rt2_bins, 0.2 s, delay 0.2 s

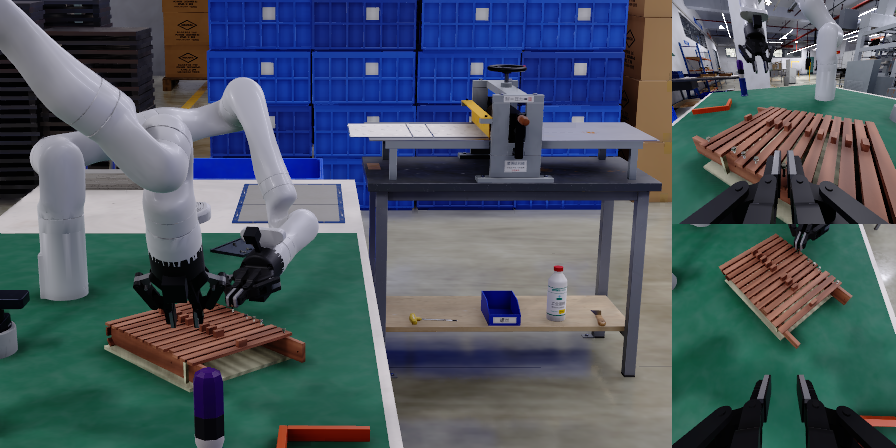R 389 -288 171, 0 50 -86, 100 0 0, 28. L 437 86 74, -33 -93 -17, -94 34 -3, 6. Camera 585 -1731 669, 2 97 -24, 100 -2 0

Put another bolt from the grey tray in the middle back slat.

0 128 128 128 128 128 128 171 129 129 128 128 128 128 255
